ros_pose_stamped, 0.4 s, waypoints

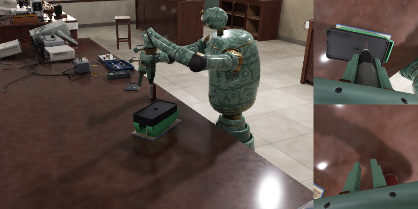R 605 -88 127, 24 15 -96, 5 -99 -14, 21. L 551 270 291, 0 0 -100, -65 -76 0, 29. Base. Camera 665 2050 843, -7 -92 -37, -100 8 -1
right_pose: {position: {x: 0.6053, y: -0.0883, z: 0.1274}, orientation: {x: -0.990, y: -0.014, z: -0.120, w: 0.072}}
right_gripper: {position: 0.0211}
left_pose: {position: {x: 0.5515, y: 0.2705, z: 0.2913}, orientation: {x: 0.939, y: -0.344, z: -0.001, w: 0.002}}
left_gripper: {position: 0.0290}
base: {forward: 0.0000, left: 0.0000, turn_left: 0.000}

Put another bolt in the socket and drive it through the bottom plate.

right_pose: {position: {x: 0.6136, y: -0.2302, z: 0.1016}, orientation: {x: -0.982, y: 0.172, z: -0.059, w: 0.052}}
right_gripper: {position: 0.0141}
left_pose: {position: {x: 0.5513, y: 0.2705, z: 0.2922}, orientation: {x: 0.939, y: -0.344, z: -0.001, w: 0.002}}
left_gripper: {position: 0.0191}
